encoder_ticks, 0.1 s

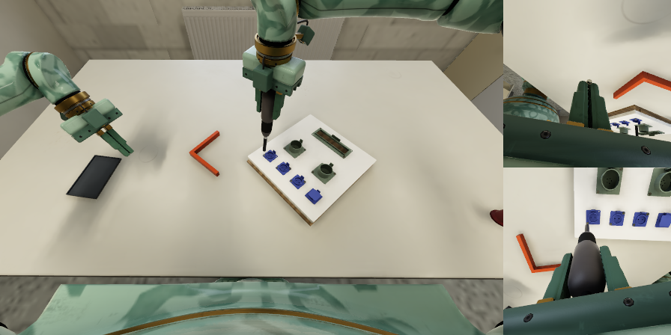R joints 119 16 -104 88 -102 98 -106, 515 -39 221, 0 0 -100, -57 -82 0, 34. L joints 85 63 -81 85 -102 112 42, 468 336 123, -30 -45 -84, 85 -53 -3, 2. Torso joints 255. Base. Head 0 58. Camera 171 0 514, 53 0 -85, 0 -100 0
3402,2225,869,3049,882,3167,845,34,3018,2764,1130,3010,892,3326,2530,2,255,0,0,2048,2048,2708

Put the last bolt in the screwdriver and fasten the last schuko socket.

3403,2226,869,3050,883,3168,845,0,2994,2747,1143,3019,952,3312,2306,0,255,0,0,2048,2048,2708
